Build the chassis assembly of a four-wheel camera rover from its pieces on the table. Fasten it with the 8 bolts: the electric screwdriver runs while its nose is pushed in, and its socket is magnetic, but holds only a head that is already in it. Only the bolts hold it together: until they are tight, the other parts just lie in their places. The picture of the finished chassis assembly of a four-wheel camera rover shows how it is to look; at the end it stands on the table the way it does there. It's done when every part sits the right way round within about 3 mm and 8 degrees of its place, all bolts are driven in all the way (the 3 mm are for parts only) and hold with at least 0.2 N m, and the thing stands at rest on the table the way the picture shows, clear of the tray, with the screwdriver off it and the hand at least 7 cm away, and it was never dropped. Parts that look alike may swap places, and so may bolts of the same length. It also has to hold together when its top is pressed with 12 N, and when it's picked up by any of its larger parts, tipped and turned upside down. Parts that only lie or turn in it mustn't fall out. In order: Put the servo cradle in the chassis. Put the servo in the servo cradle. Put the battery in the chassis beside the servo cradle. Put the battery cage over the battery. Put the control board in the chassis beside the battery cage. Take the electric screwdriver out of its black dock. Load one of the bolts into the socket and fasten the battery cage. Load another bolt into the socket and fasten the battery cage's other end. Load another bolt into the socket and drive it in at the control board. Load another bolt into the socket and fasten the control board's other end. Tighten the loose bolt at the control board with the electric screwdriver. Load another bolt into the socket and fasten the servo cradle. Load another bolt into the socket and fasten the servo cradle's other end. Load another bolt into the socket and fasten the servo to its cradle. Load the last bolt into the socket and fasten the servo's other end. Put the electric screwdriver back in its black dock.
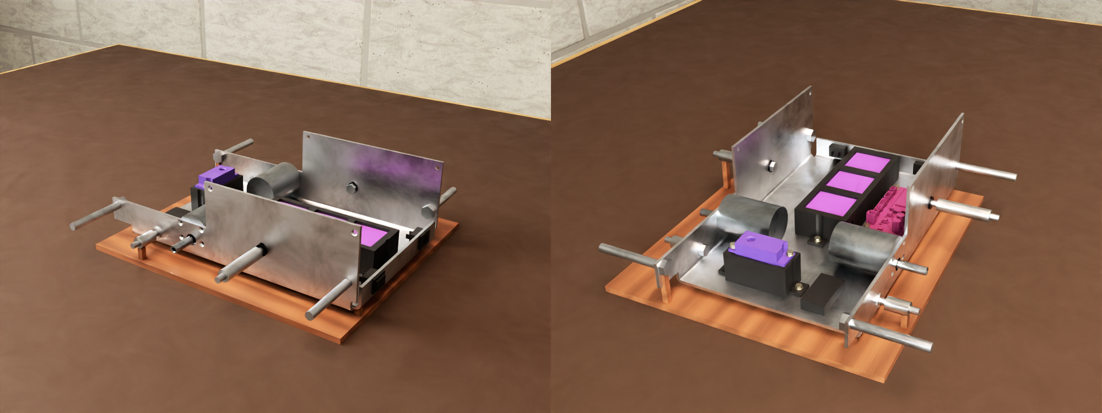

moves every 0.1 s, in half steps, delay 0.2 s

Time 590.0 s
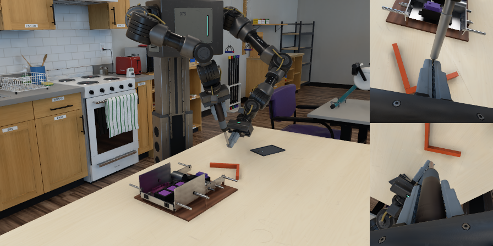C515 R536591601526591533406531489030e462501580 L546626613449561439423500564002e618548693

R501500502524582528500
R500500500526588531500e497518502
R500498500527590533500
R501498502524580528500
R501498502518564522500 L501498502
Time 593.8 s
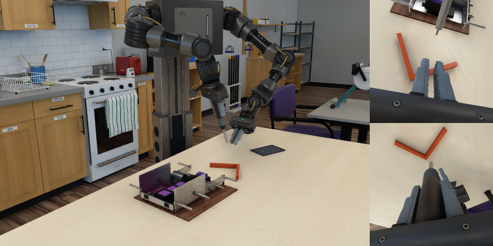C515 R535586597526591531440490579030e459504580 L551625618451565441422497562009e624544696

R480492435481500516500 L568520576539484484500e530462503
R477492434480500514500 L571522579538482482500
R475494435480500514500 L569522577538482482500
R474506436482500513500 L569522580538480482500
R478516436482500513500 L570518582537480480500
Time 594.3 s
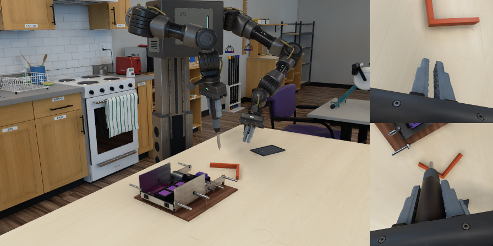C515 R529584579512598515441495580030e463495580 L571630639470588463412489547009e633535699

R485538451486500511500 L569520577534480479500
R492556467489500509500 L563526570532482479500
R494564485 L554530563526484482500e494500485
R497558495 L541532553521486485500
R497550499 L527534537514492489500
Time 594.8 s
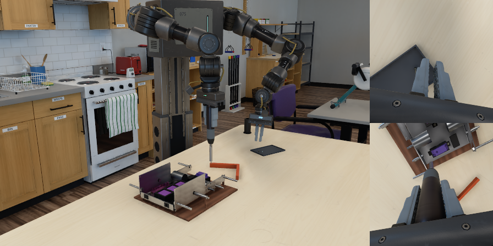C515 R523591565501600501441499581030e470497582 L589636659491599489404494527009e635531699

R498538501 L516534523509496492500
R501526502 L506528510
R501518502 L502522503
hold
hold
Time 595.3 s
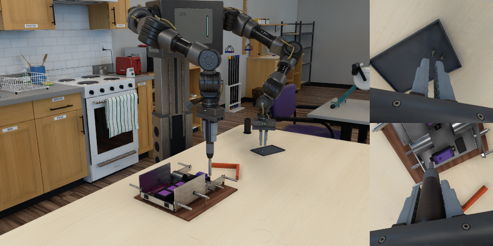C515 R523604564500600501441500581030e473505583 L596645668500600500402500520009e633534698

hold
R498498501
hold
hold
hold
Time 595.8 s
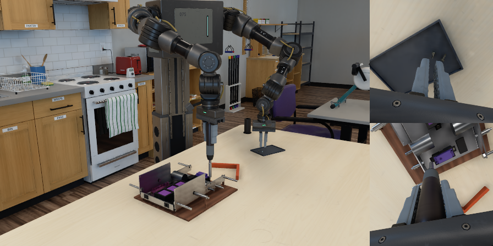C515 R523605564500600500441500581030e473506584 L596646668500600500402500520009e632535698

hold
hold
hold
hold
hold
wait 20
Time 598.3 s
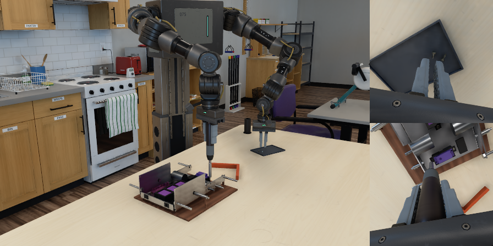C515 R523605564500600501441500581030e473506584 L596646668500600500402500520009e632535698

hold
hold
hold
hold
hold
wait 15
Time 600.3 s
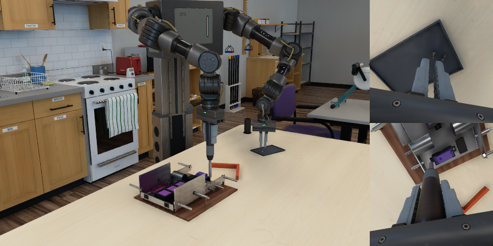C515 R523605564500600501441500581030e473506584 L596646668500600500402500520009e632535698

hold
R499504503 L498506501500496500500
R499510503 L498514501500492500500
R498512504 L498520501500490500500
R497508502 L498520501500492500500
R497506502 L498518501500494500500
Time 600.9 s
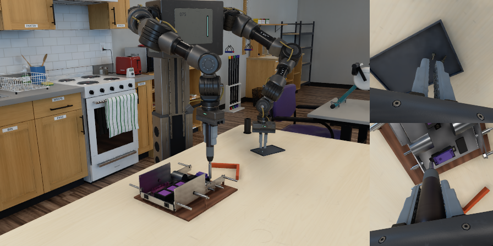C515 R523606564500600501441500581030e473507584 L596647668500600500402500517009e631536698

R498508501 L498514501
R498508501 L501512502
R500508500 L501508502500500500491
R501506502
hold
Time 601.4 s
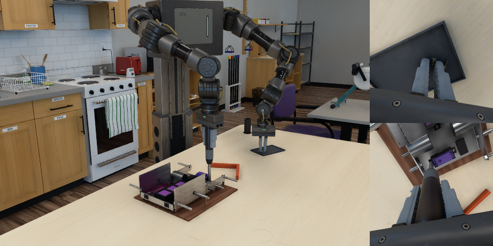C515 R522610564500600500441500581030e473509584 L596652668500600500401500513009e630539698

R498500501
hold
R497498499
R499498498
R500498500
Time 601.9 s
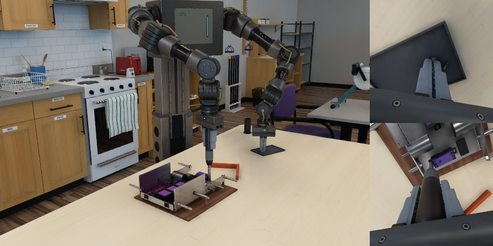C515 R522611564501600500441500581030e473510584 L596652668500600500401500513002e630539698

R503498501
R502500503
R499500503
R497498502
R497496499
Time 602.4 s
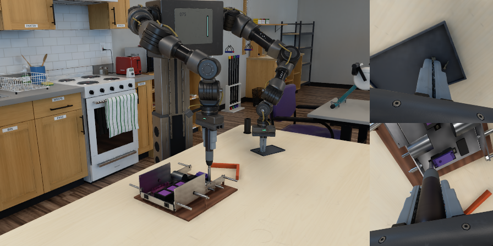C515 R522611564500600500441500581030e473510585 L596652668500600500401500513002e630539698

R499498498
R501500502
hold
hold
hold
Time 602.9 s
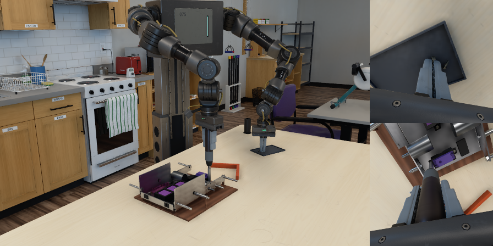C515 R522611564501600500441500581030e473510585 L596652668500600500401500513002e630539698

hold
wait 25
R500500500 L498490501
R498504501 L497476499
R499508503 L495458496498502501500
R499508503 L488446488495504503500
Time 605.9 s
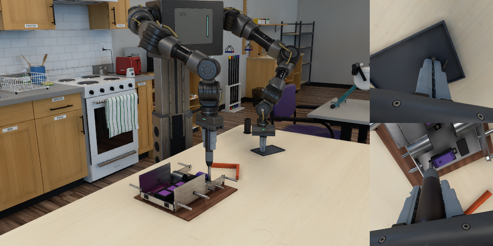C515 R522612564501600500441500581030e473510585 L595651668500600500401500513002e630539698

R499508503 L473444470487510510500
R500510500 L458450448481516516500
L445460435475518517500
L438470428472520519500
L434480428469520518500
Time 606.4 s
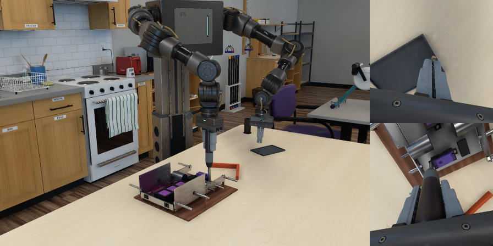C515 R522613564500600500441500581030e474511585 L588637660491599490403494522002e634532699

L433488426466520518500e490514499
L433490426465520519500
L434488425464520517500
R498508501 L435490427464520514500
L436490424464518514500
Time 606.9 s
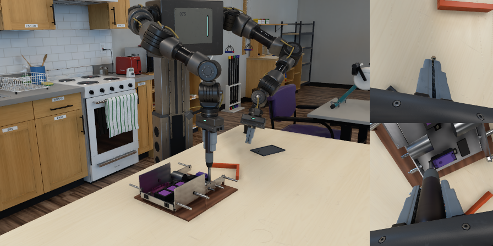C515 R522613564500600500441500581030e474511585 L571633641471590466410487542002e632535698

L441490428466516513500
R500508500 L449490435467514511500
L454492443470512509500
L461494451474508506500
R499508503500500500500 L467494461480506505500
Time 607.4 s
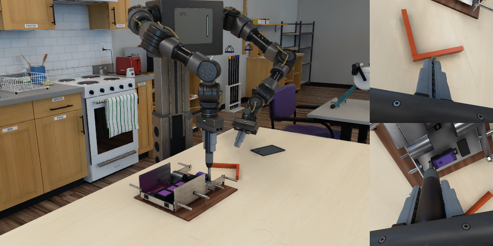C515 R522613564500600500441500581030e474511585 L556630624456574448419492558002e625543696

L474494471484506505500
R498508501 L482496478488504503500
L489498486492502502500
R498508501 L495498491
R498508501
